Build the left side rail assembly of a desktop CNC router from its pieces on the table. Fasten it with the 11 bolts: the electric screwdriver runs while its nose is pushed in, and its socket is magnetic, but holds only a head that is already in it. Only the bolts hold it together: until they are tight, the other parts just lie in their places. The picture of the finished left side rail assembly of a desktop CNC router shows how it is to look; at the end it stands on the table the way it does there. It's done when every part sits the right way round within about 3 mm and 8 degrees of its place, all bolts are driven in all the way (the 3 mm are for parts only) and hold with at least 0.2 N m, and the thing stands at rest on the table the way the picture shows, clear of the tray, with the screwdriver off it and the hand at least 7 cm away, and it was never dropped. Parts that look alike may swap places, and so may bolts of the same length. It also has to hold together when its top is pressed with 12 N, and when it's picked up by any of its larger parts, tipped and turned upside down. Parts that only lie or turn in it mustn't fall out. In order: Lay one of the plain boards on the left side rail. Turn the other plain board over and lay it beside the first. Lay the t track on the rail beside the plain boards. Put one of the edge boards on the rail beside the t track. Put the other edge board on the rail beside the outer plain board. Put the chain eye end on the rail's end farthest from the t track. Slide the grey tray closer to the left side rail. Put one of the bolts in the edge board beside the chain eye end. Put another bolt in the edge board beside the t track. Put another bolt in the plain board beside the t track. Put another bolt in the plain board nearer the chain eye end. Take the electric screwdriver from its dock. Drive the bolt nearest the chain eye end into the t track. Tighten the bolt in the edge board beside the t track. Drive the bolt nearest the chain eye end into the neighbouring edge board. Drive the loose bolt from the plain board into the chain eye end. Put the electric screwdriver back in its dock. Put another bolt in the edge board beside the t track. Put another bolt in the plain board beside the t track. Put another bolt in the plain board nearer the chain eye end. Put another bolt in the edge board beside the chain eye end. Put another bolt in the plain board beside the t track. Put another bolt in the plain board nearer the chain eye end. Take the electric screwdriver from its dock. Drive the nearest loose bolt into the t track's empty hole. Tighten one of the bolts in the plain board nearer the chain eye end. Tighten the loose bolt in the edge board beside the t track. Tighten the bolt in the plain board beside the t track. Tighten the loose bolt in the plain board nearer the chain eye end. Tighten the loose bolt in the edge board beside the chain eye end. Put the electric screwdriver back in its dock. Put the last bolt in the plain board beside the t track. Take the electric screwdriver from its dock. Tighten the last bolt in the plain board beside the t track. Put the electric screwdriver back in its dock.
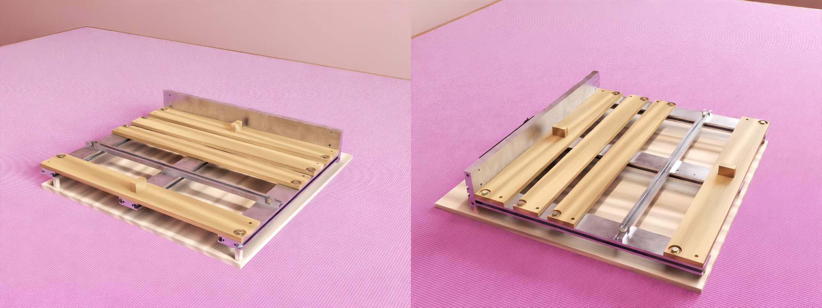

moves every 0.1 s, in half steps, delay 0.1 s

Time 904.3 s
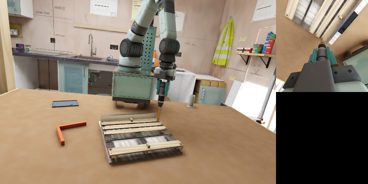C516 R536556441500600499408500539031e517426477

R498500501502464499500
R498502501502466501500
R500502500501466502500
R499500502501464502500
R498500501501464502500
